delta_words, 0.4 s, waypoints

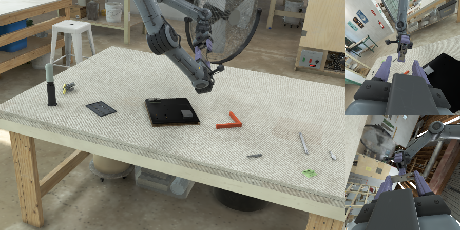R 178 596 1792, 3 -26 97, -65 -74 -18, 61. L 186 583 1865, -2 26 -97, -76 63 18, 58. Base. Camera 1663, 3 45 89, 100 -6 0

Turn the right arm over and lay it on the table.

R right 0 tipaway 0 close 10 L left 2 down 3 near 17 tipaway 0 B500500500
